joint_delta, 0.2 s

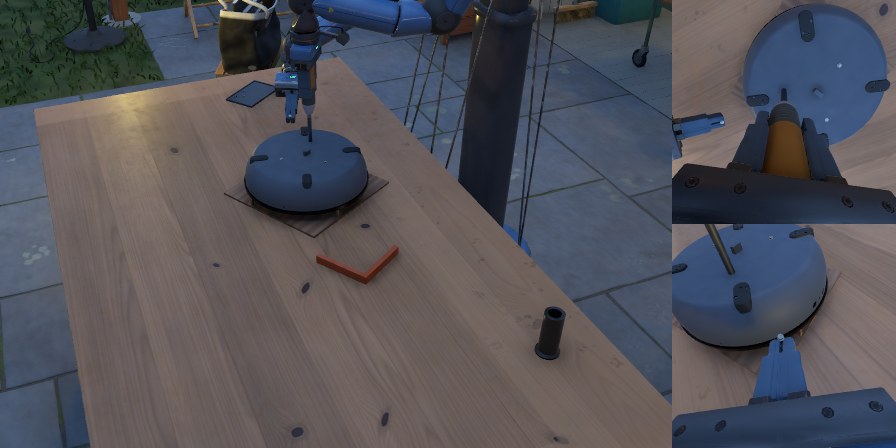R joints 15 -2 66 66 -60 74, 470 -137 853, 49 69 -53, 83 -56 3, 2. L joints -26 19 87 0 -106 -20, 499 14 1005, -1 1 -100, 72 70 0, 34. Torso joints 845. Base. Camera 1331 1519 1855, -42 -69 -59, -85 52 -1

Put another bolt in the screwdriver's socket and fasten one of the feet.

R495502496504503518498 L500498496500506500488 B500500500
